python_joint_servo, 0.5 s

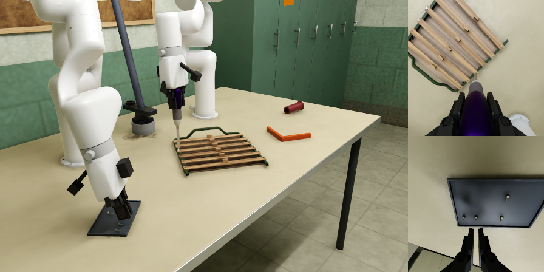R joints 12 14 -28 137 42 27 88, 506 -448 53, 22 14 -96, -63 78 -3, 8. L joints 60 0 1 122 -6 57 74, 301 -72 207, 9 1 -100, 17 -98 1, 36. Camera 1127 -812 512, -64 68 -37, 73 68 -2
right.servo_j([0.218, 0.243, -0.496, 2.385, 0.741, 0.466, 1.541])
right.gripper.move(0.008)
left.servo_j([1.047, -0.008, 0.017, 2.122, -0.097, 0.995, 1.292])
left.gripper.move(0.036)

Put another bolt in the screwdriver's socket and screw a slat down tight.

right.gripper.move(0.009)
left.servo_j([1.045, -0.002, 0.017, 2.124, -0.098, 0.986, 1.291])
left.gripper.move(0.000)
